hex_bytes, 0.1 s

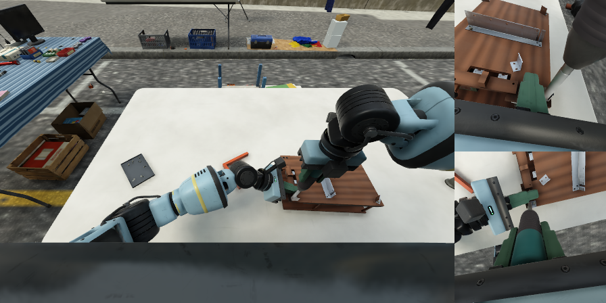R 219 376 211, 0 100 1, 100 0 -5, 33. L 233 515 240, 90 44 -4, -5 0 -100, 0. Base. Camera 608, 0 78 62, 100 0 0

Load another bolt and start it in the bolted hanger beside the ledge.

800800800800800800FF0800800800800800800FFF800800800
